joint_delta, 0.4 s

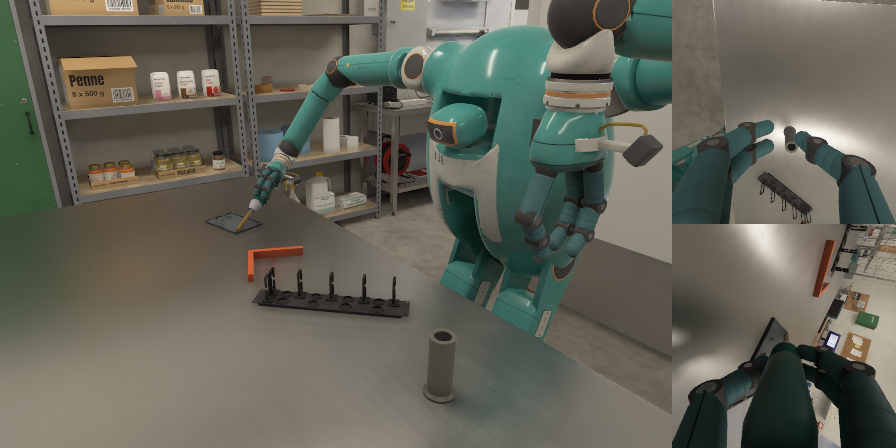R joints 27 92 -81 71 37 61 16, 372 -549 819, 71 57 -42, 8 53 85, 27, tips 0 -23 145, 12 21 145, -12 21 145. L joints 69 93 -47 99 -80 96 26, 424 433 1041, 0 0 -100, 100 0 0, 22, tips 0 20 145, 12 -19 147, -12 -18 146. Torso joints 476. Base. Camera 883 732 1259, -48 -80 -36, -85 52 -2

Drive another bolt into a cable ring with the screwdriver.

R505515497503495508469485t500526488i500481492m500481494 L499500499500500499499501t500499500i500500500m500500500 B500500500
